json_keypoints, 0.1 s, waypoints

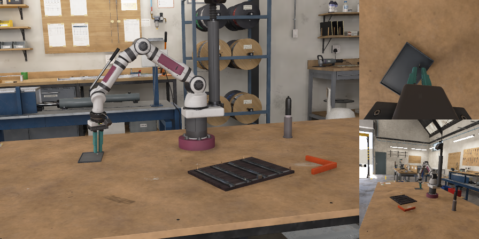R 32 -454 28, -15 -8 -99, -44 90 0, 11. Camera 1698 -378 447, -97 17 -18, 18 98 -3
{"arm": {"points": [50.0, -444.5, 146.4, 38.5, -467.7, 28.2, 24.9, -439.7, 28.1]}}

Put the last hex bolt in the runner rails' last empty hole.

{"arm": {"points": [50.3, -443.5, 144.8, 38.8, -467.0, 26.6, 25.1, -439.0, 26.5]}}
